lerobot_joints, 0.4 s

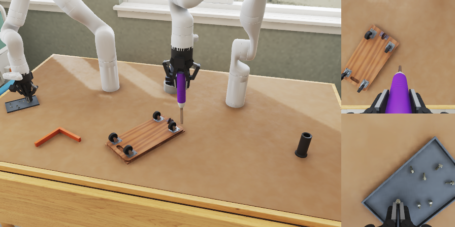R joints -69 40 -18 113 23 30 34, 290 -668 30, 0 0 -100, 0 -100 0, 2. L joints -2 23 -46 87 17 77 135, 435 122 298, 1 0 -100, 0 100 0, 36. Camera 1430 303 868, -80 -18 -57, -22 98 0
{"right_j1.pos": -68.8, "right_j2.pos": 40.2, "right_j3.pos": -18.3, "right_j4.pos": 113.0, "right_j5.pos": 23.2, "right_j6.pos": 30.5, "right_j7.pos": 34.4, "right_grip.pos": 2, "left_j1.pos": -2.0, "left_j2.pos": 23.3, "left_j3.pos": -45.7, "left_j4.pos": 86.7, "left_j5.pos": 17.1, "left_j6.pos": 77.2, "left_j7.pos": 134.9, "left_grip.pos": 42}

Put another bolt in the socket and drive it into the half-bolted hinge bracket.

{"right_j1.pos": -68.4, "right_j2.pos": 40.2, "right_j3.pos": -17.8, "right_j4.pos": 113.4, "right_j5.pos": 23.5, "right_j6.pos": 29.8, "right_j7.pos": 34.0, "right_grip.pos": 20, "left_j1.pos": -2.0, "left_j2.pos": 23.3, "left_j3.pos": -45.7, "left_j4.pos": 86.5, "left_j5.pos": 17.1, "left_j6.pos": 77.4, "left_j7.pos": 134.9, "left_grip.pos": 31}
